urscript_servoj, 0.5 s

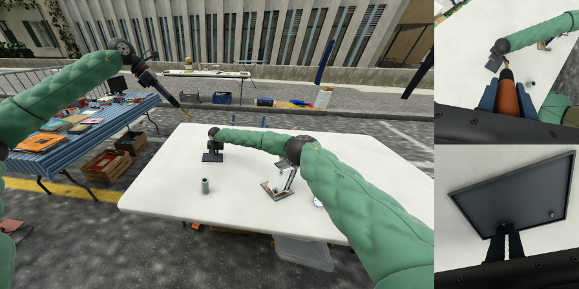R joints 82 3 -102 57 -106 65 -122, 983 142 17, 29 1 -96, -4 100 0, 8. L joints 86 62 -61 101 -71 81 -24, 794 344 484, 26 -55 -79, -90 -43 0, 29. Torso joints 651. Base. Camera 154 19 669, 82 11 -56, 14 -99 0
servoj([1.4286, 0.0573, -1.7829, 1.0028, -1.8417, 1.1330, -2.1262]) # right
rq_move(236) # right
servoj([1.5071, 1.0835, -1.0652, 1.7571, -1.2471, 1.4146, -0.4126]) # left
rq_move(187) # left
set_torso([0.651])
set_base([0.000, 0.000, 0.0000])

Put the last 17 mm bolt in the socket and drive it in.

servoj([1.4283, 0.0562, -1.7829, 1.0012, -1.8416, 1.1331, -2.1268]) # right
rq_move(255) # right
servoj([1.5056, 1.0849, -1.0632, 1.7572, -1.2439, 1.4108, -0.4143]) # left
rq_move(255) # left
set_base([0.000, 0.000, 0.0001])
